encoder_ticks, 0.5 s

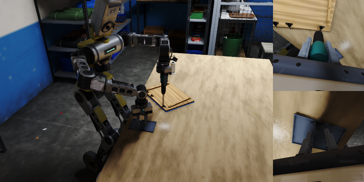R joints 93 39 -110 82 -85 73 -98, 511 -223 39, 0 0 -100, -64 -77 0, 31. L joints 93 13 -83 74 91 -98 -64, 500 33 182, 0 0 -100, 83 -56 0, 36. Torso joints 335. Base. Camera 1139 -1091 888, -52 69 -51, 81 59 -4
3102,2486,800,2979,1078,2876,933,31,3111,2201,1103,2890,3081,930,1324,36,335,0,0,2048

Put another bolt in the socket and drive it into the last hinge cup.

3102,2486,800,2978,1078,2876,932,31,3106,2199,1101,2884,3080,933,1321,26,334,0,0,2048
